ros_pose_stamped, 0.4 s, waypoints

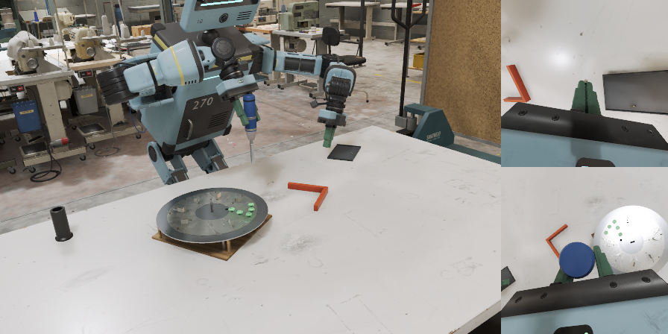R 572 -218 272, 50 0 -87, 0 -100 0, 34. L 524 189 67, 0 -32 -95, 0 95 -32, 2. Base. Camera 1489 -1026 645, -69 60 -39, 67 74 -6
right_pose: {position: {x: 0.5718, y: -0.2178, z: 0.2723}, orientation: {x: 0.966, y: -0.001, z: 0.259, w: 0.001}}
right_gripper: {position: 0.0339}
left_pose: {position: {x: 0.5244, y: 0.1891, z: 0.0674}, orientation: {x: 0.002, y: 0.987, z: -0.162, w: 0.001}}
left_gripper: {position: 0.0017}
base: {forward: 0.0000, left: 0.0000, turn_left: 0.000}

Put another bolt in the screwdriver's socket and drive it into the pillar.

right_pose: {position: {x: 0.5586, y: -0.1323, z: 0.3025}, orientation: {x: 0.966, y: 0.000, z: 0.258, w: 0.000}}
right_gripper: {position: 0.0000}
left_pose: {position: {x: 0.5226, y: 0.1366, z: 0.0881}, orientation: {x: -0.246, y: 0.913, z: -0.315, w: -0.086}}
left_gripper: {position: 0.0000}
base: {forward: -0.0001, left: 0.0000, turn_left: 0.000}
